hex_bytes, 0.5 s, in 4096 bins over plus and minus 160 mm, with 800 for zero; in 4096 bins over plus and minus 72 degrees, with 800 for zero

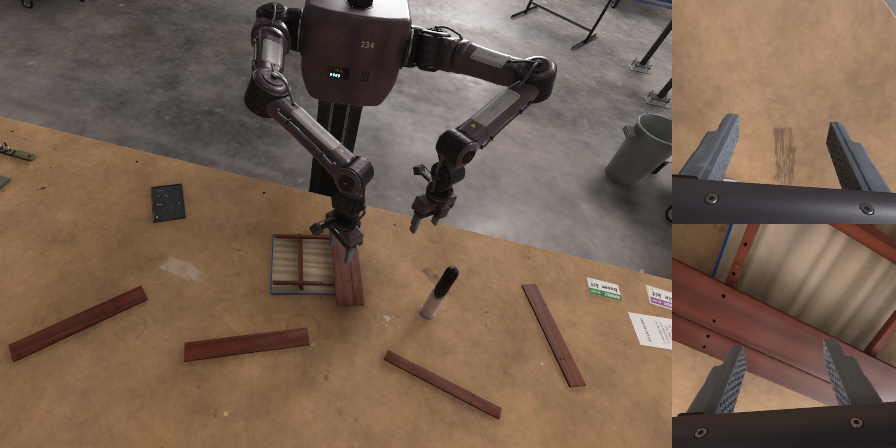R 130 943 681, 4 100 0, -59 2 81, 60. L 370 898 761, 0 100 -1, 89 0 46, 68. Base. Camera 1038, 10 77 63, 99 -12 0

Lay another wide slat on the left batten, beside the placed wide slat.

7E08CC7507F8834B4C7467FC7FE80180080080061C800800800
